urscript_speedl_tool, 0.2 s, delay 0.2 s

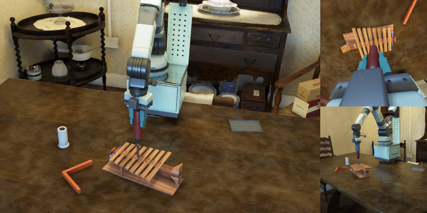R -52 831 1273, 0 100 -1, -90 0 44, 32. Camera 1072, 2 51 86, 100 -4 0

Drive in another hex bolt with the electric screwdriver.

speedl(in_tool([-0.002, -0.016, 0.000, 0.00, 0.00, 0.00]), a=5)
rq_move(255)
